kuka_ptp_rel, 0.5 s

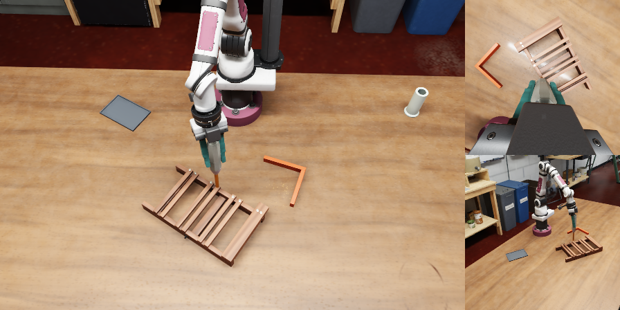R joints 11 6 124 -2 47 -53, 338 -38 192, 20 8 -98, 39 -92 1, 30. Camera 903 62 1084, -55 -5 -84, -6 100 -3

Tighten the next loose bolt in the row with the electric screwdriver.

PTP_REL {A1 0.21, A2 0.25, A3 0.15, A4 0.28, A5 -0.44, A6 -0.25}
GRIP(0.0)
